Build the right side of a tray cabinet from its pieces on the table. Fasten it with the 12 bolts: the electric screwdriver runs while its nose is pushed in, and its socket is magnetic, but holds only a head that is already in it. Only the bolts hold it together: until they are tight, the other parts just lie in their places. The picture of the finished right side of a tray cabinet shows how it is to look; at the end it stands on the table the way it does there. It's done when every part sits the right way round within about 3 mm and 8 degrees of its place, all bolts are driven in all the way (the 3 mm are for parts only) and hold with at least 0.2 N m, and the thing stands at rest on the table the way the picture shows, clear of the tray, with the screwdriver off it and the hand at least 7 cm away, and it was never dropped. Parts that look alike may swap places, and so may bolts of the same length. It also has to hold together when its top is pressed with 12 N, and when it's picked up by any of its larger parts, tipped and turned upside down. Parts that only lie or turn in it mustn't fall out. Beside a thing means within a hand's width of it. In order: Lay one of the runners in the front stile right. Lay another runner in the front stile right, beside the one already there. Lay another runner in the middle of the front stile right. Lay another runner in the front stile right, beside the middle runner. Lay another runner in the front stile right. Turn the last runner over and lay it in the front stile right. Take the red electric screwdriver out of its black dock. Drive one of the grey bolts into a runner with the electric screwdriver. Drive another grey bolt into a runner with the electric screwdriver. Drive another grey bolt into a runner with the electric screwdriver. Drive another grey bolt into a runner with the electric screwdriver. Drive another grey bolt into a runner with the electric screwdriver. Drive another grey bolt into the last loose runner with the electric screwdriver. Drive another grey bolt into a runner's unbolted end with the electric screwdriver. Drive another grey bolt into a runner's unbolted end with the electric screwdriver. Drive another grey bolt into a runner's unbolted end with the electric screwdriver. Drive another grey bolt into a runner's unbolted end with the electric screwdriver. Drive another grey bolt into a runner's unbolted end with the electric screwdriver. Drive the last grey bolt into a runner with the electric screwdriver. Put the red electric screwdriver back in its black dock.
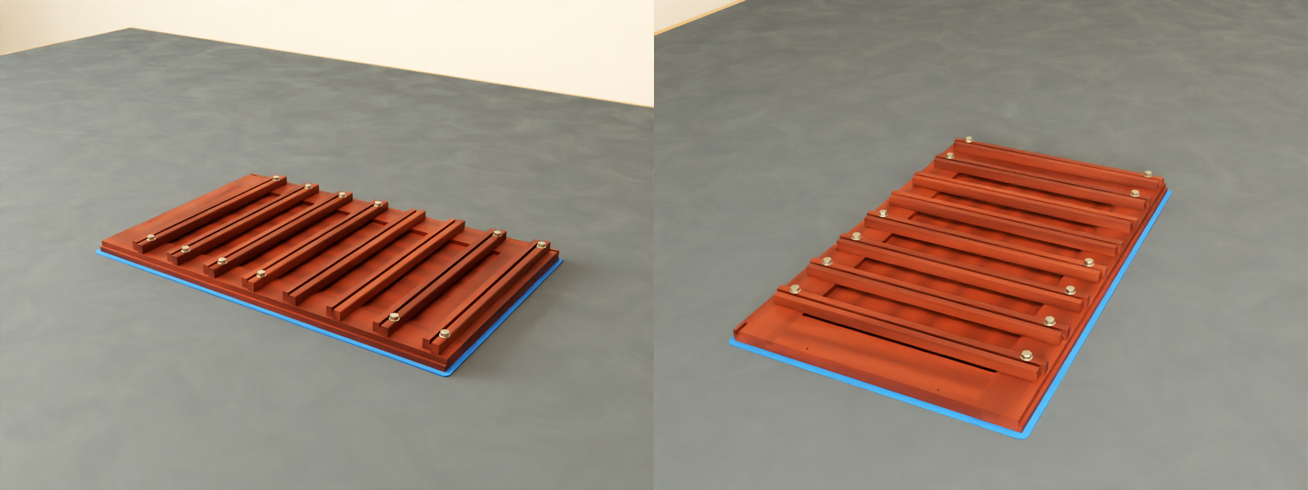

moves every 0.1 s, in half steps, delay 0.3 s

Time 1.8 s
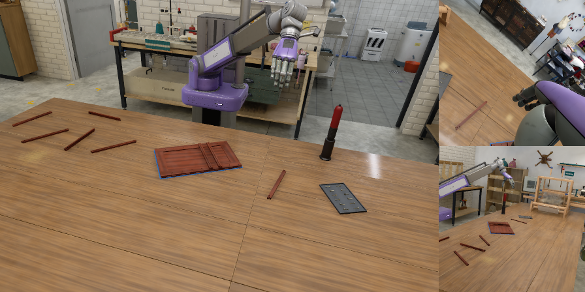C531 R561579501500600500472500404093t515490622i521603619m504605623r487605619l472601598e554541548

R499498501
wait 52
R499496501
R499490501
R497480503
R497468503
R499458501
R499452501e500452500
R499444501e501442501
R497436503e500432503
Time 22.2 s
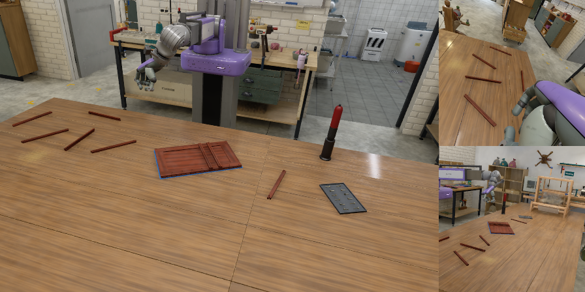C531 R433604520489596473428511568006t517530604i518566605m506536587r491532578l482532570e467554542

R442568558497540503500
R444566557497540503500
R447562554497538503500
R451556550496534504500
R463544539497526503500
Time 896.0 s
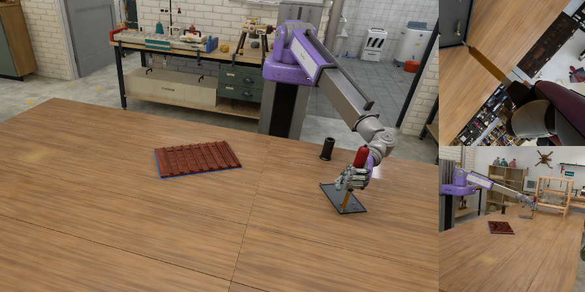C531 R591630429401511491511521403000t536564603i519532573m505529574r491526568l480528566e631608484

R497500503
R497500503
R497500500
R497500500l502501487
R499500501r500500498
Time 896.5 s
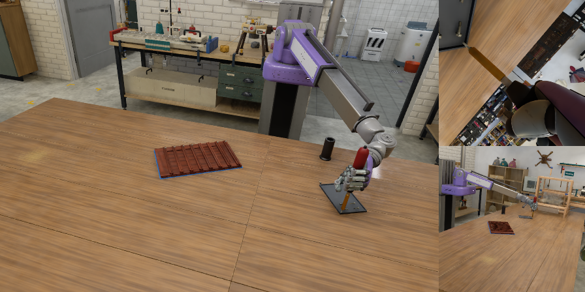C531 R591631429401511491511521403000t536564603i519531573m505529574r492526568l480528566e631609484

R497500503
R499500501
R499502501
hold
Rr500501498
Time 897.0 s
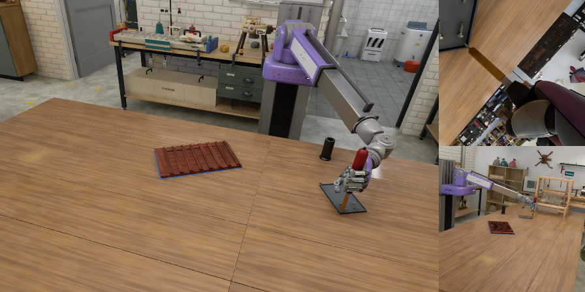C531 R591631428401511491512521403000t536564603i519531573m505529574r492526568l480528566e631609483

Ri500499497l502501487
R499498501
hold
Ri501499497
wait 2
Rr500500499
hold
R499494501
R499490501
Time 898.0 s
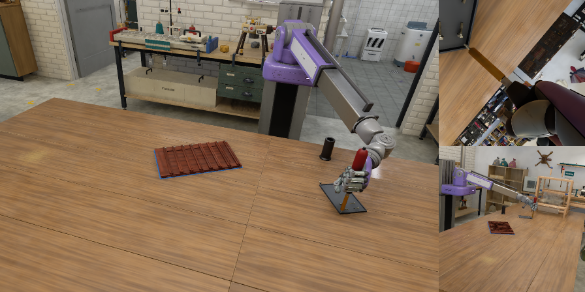C531 R591631428401512491512521403000t536564603i519531574m505529574r492526568l480528566e631609483

R499486499
R499484499
Rr500499499
R499492501
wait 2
Rl502502487
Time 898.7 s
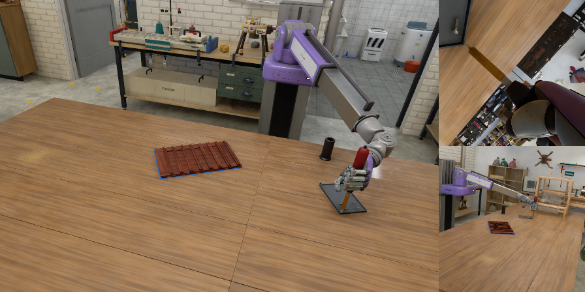C531 R591630428401511491512521403000t536564603i519531574m505529574r492526569l480528566e631608483

hold
Rr500500498
hold
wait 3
R497490503
R491482503l501501487
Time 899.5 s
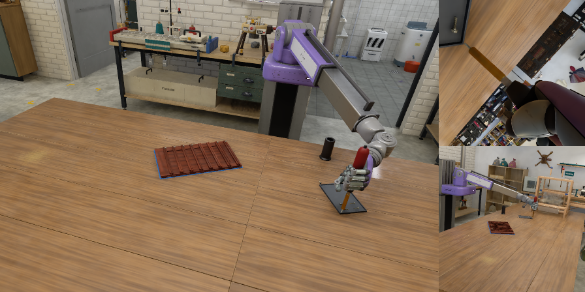C531 R591629428401511491511521403000t536564603i519531574m505529574r492526568l480528566e631608483

R472474502499504499500
R448470500499508499500r500501499
R419472503499510499500
R401478504500512500500
R391480508500514500500
R388480508500514500500l502501487
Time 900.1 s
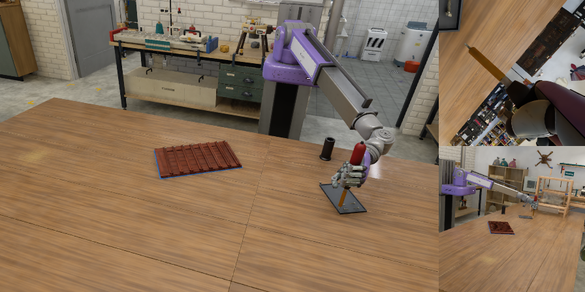C531 R584625428401511494508520402000t536564603i519531574m505529574r492526568l480528566e624603481

R388480511499514499500
R388480514499514499500i502499497
R388482516500514500500r499500498
R386486521500514500500
R389490523499512499500r499499498
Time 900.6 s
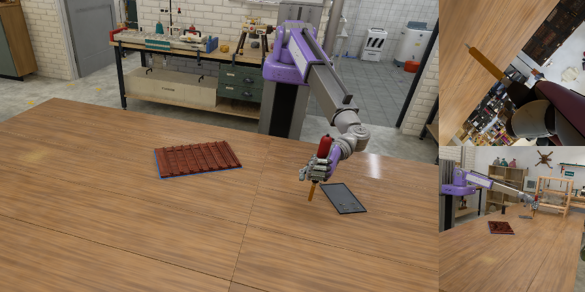C531 R557621430401510505497520402000t536564603i519531574m505529574r492527569l480528566e603600478

R391490525499512499500i501500497
R391490531500514500500
R390490536501514499500
R393492542499514499500i500499496r500500498
R397492543499514499500l502501486
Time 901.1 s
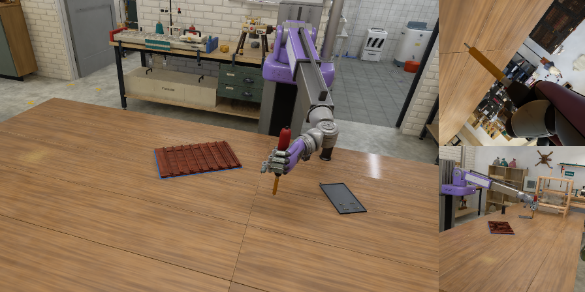C531 R532619435402510515487520403000t536564602i520531574m505529574r491526568l480528566e586599478

R400496543499514499500
R402498545500514500500
R400500549500514500500
R400500549500514500500
R401502553499514499500
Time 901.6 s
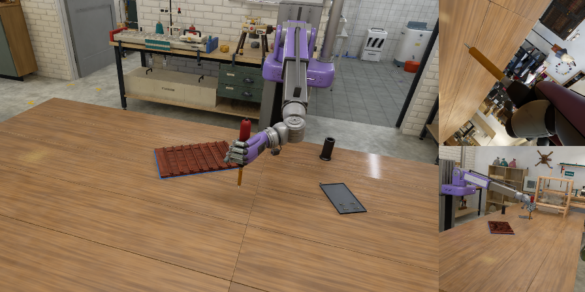C531 R503618446405510529474520406000t536564603i519532573m505529574r491526568l480528566e561598482

R403504558499514499500
R406504561499514499500
R407502559500514500500i501499497
R408504561500512500500r501500499
R414506564499512499500
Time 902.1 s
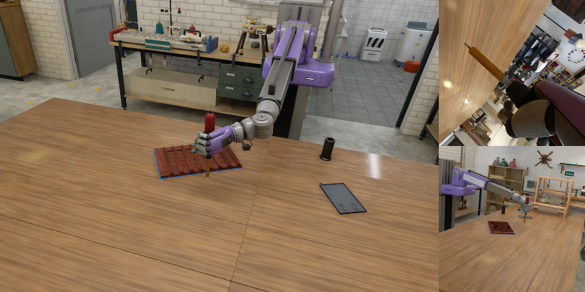C531 R479619459409510540463520409000t536564603i519532573m505529574r491526568l480528566e540599488

R425508561499512499500
R435508557499512499500
R454514542
R471520525500504500500r499500498
R488520511
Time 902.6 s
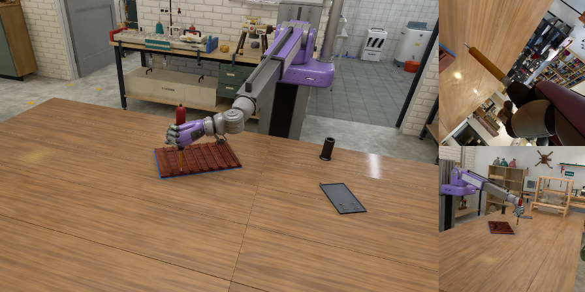C531 R458621475414510550453519414000t536564603i519532573m505529574r492526568l480528566e523601496

R497512503i500499497
R501506501
hold
Rl501501486
hold
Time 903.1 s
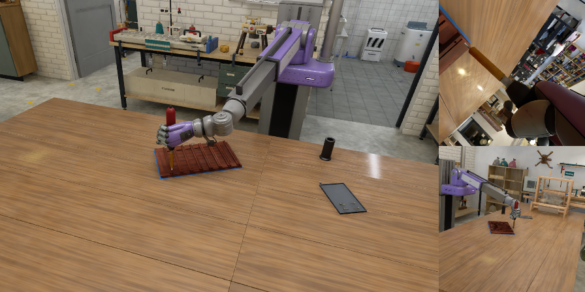C531 R452625479415509552450519415000t536564603i519532573m505529574r492526568l480528566e520605498

Ri501499497
hold
Rl502501486
Rr500500499
hold
hold
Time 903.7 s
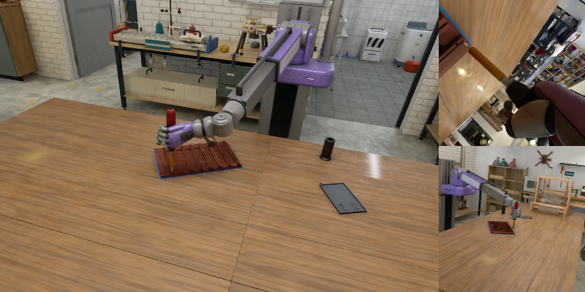C531 R453626479415509552450520415000t536564603i519531573m505529574r492526568l480528566e520605498

hold
R500496503
R500498506
R500500508
R500500511
R498500513500500497500
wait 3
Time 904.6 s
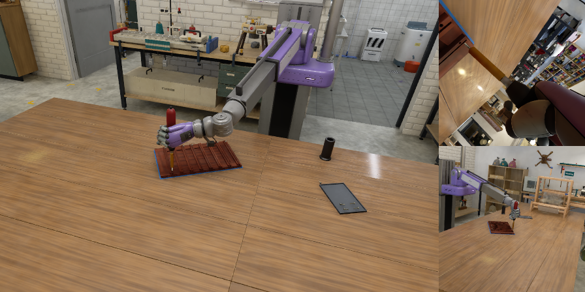C531 R452626481415510552451520415000t536564603i519531573m505529574r492526568l480528566e520606499

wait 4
Rr500499499
hold
hold
hold
R500500500l502501485
Ri501499497r500500498
R500500503
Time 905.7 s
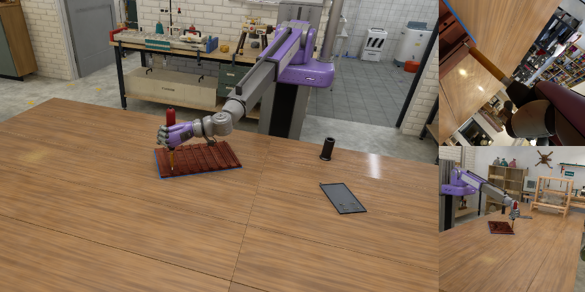C531 R452626481415510552451520415000t536564603i519531573m505529574r492526569l480528566e520606500

hold
R500498503
R500500500
hold
Rr499501499
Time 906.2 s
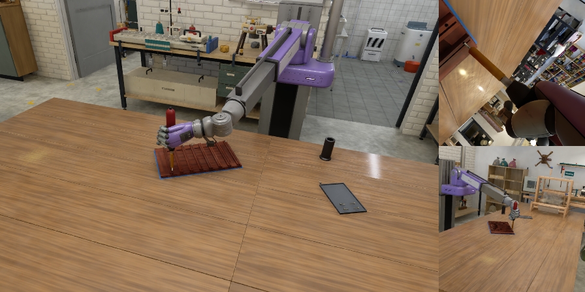C531 R452627481415510552451520415000t536564603i519531574m505529574r492526568l480528566e520606500

R500498503
hold
hold
hold
Rl502501486
hold
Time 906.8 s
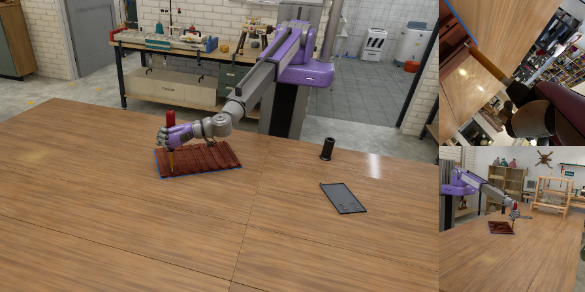C531 R452628481415510552451520415000t536564603i519531574m505529574r491526568l480528566e519607499

hold
Rr500500498
R501498501
hold
R501500501
hold
Rr500499499
hold
R500498503
hold
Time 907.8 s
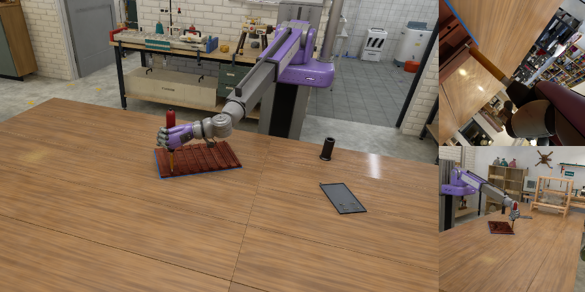C531 R452628481415510552451520415000t536564603i519531574m505529574r491526568l480528566e520607499

R500500503
hold
hold
R501498501
Rr501500498
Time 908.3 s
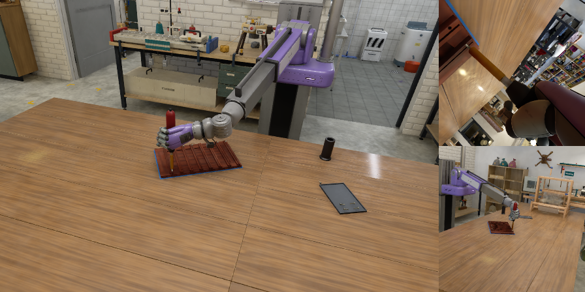C531 R452629481415510552451520415000t536564603i519531574m505529574r492526568l480528566e519608500

R501500501
hold
hold
hold
R500498503r499500498
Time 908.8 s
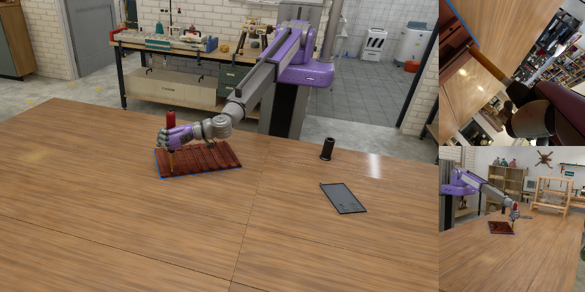C531 R452629481415510552451520415000t536564603i519531574m505529574r492526568l480528566e520608499

R500500503
hold
R501498501
R501498501
hold
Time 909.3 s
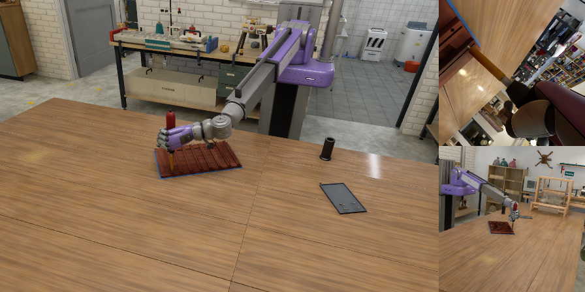C531 R452629481415510552451520415000t536564603i519531574m505529574r492526568l480528566e519608500

Rr500501499
R501500501499500499500
hold
hold
hold
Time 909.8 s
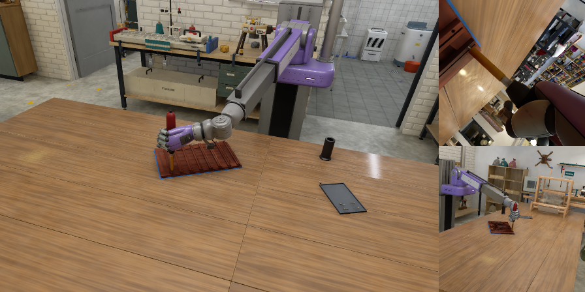C531 R452630481415510552451520415000t536564603i519531574m505529574r492526568l480528566e520609499

hold
Rr500500498
hold
hold
Rr500499498
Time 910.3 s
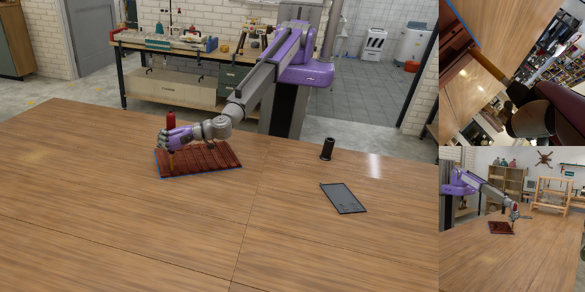C531 R452630481415510552451520415000t536564603i519531574m505529574r492527568l480528566e520609499

hold
hold
hold
hold
hold
